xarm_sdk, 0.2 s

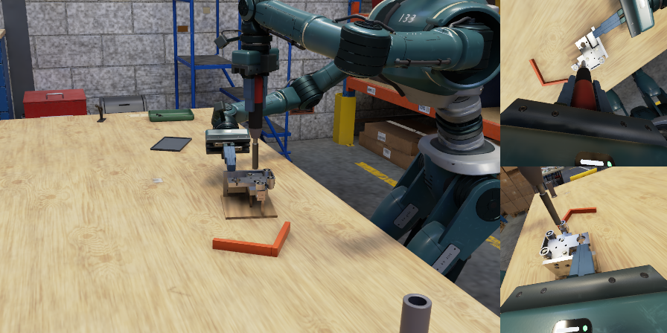R 528 70 844, -6 93 -37, 100 6 0, 0. L 478 148 1010, -1 0 -100, -68 -73 1, 31. Base. Camera 585 1378 1267, -7 -95 -31, -100 7 1
right.set_servo_cartesian([527.6, 70.3, 844.3, -179.8, -68.6, 93.3])
right.set_gripper_position(0)
left.set_servo_cartesian([477.6, 147.6, 1009.6, 179.6, 0.0, -43.0])
left.set_gripper_position(240)
base.move(0.0, 0.0, 0.0)

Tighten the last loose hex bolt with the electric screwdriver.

right.set_servo_cartesian([527.5, 70.3, 843.8, -179.8, -68.5, 93.2])
left.set_servo_cartesian([483.2, 106.2, 1007.6, 179.6, -0.1, -43.0])
left.set_gripper_position(2)
